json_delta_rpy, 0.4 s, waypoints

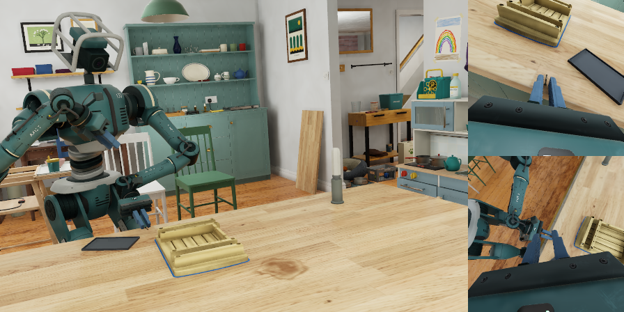R 375 -172 299, 0 70 -71, 99 8 8, 24. L 389 -93 14, 82 -29 -50, -33 -94 0, 12. Base. Camera 1494 -947 447, -62 77 -16, 78 62 -8

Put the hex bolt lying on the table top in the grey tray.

{"right": {"position": {"x": 0.3, "y": -0.1, "z": -0.1}}, "left": {"position": {"x": 0.2, "y": -0.5, "z": -0.3}, "rotation": {"roll": 0.1, "pitch": 0.4, "yaw": 0.0}, "grip": 0.00}}
